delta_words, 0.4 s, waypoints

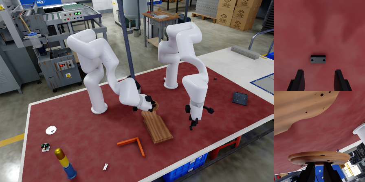R 64 736 827, 62 63 47, -25 -41 88, 24. L 306 777 702, 0 100 0, -4 0 -100, 41. Camera 858, -3 60 80, 100 6 0

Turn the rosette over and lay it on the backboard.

R left 24 down 27 away 22 tipnear 19 ccw 27 tipright 11 close 1 L up 1 tipaway 0
